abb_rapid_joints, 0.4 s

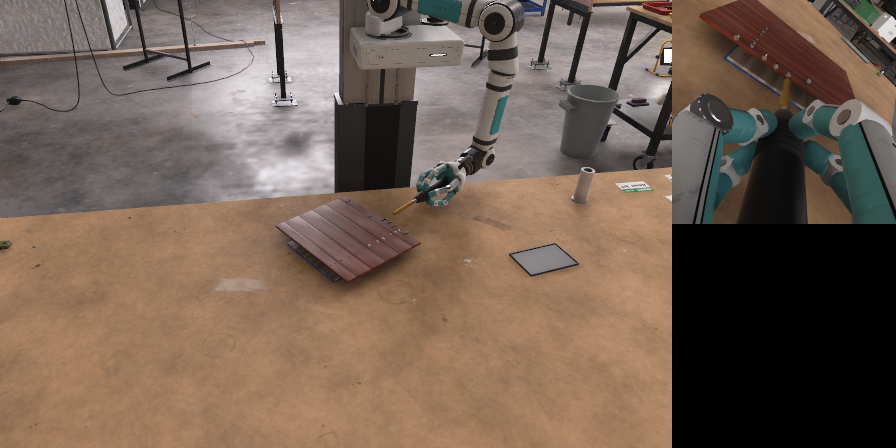R joints -46 86 99 -78 79 -67, 443 49 62, 52 -83 -18, -84 -45 -31, 26, tips 0 -22 145, 19 -6 144, 11 16 145, -13 18 145, -23 -7 145. Torso joints 822. Base. Camera 1743 -397 864, -82 11 -56, 14 99 0
MoveAbsJ [-45.6,86.0,98.7,-77.7,78.5,-67.0], vmax, fine, tool0;
g_MoveTo 26.3;
Set_thumb [0.0,-22.0,144.8];
Set_index [18.6,-6.1,144.2];
Set_middle [10.9,16.1,144.5];
Set_ring [-13.1,17.7,144.8];
Set_little [-22.9,-7.4,145.0];
Set_torso [822.1];
Set_base [0.0,0.0,0.0];

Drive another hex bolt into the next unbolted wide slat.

MoveAbsJ [-43.0,86.3,98.9,-80.4,78.7,-66.3], vmax, fine, tool0;
g_MoveTo 11.6;
Set_thumb [-2.0,0.0,130.8];
Set_index [0.6,-4.1,135.2];
Set_middle [-5.1,0.1,130.5];
Set_ring [3.9,-9.3,122.8];
Set_little [12.0,-1.4,119.0];
Set_base [0.0,-0.1,0.0];
